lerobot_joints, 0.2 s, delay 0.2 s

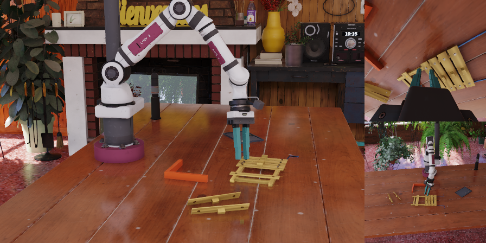R joints 0 42 104 -40 38 -118, 424 -68 42, 8 -27 -96, 72 68 -13, 20. Camera 556 -1611 514, -20 95 -23, 98 20 -1
{"j1.pos": 0.2, "j2.pos": 42.2, "j3.pos": 104.1, "j4.pos": -40.1, "j5.pos": 37.6, "j6.pos": -118.4, "grip.pos": 25}

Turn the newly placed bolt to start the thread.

{"j1.pos": 8.6, "j2.pos": 44.6, "j3.pos": 97.2, "j4.pos": -13.2, "j5.pos": 43.9, "j6.pos": -163.6, "grip.pos": 25}
